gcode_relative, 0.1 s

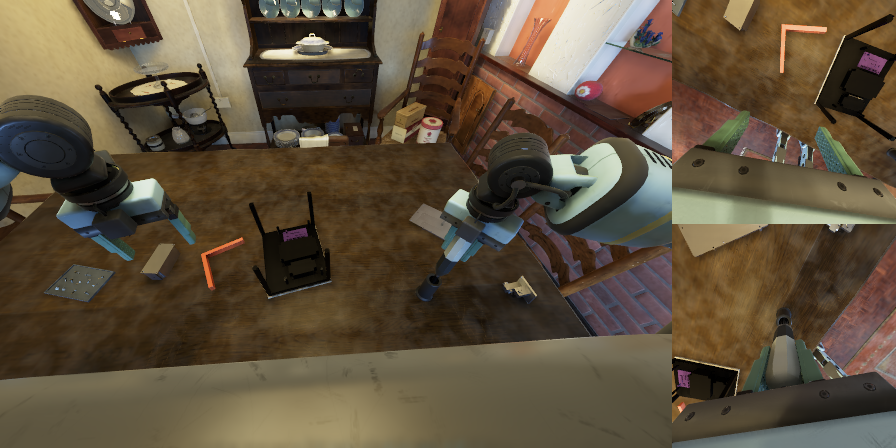R 393 -277 232, -1 0 -100, -76 -65 0, 33. L 400 302 292, 0 0 -100, 29 -96 0, 92. Base. Camera 145 -5 629, 64 -4 -77, -6 -100 0

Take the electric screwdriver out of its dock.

T1 G91 G1 X-0.5 Y-0.3 Z11.5 A0.0 B0.0 C0.0 S22.3
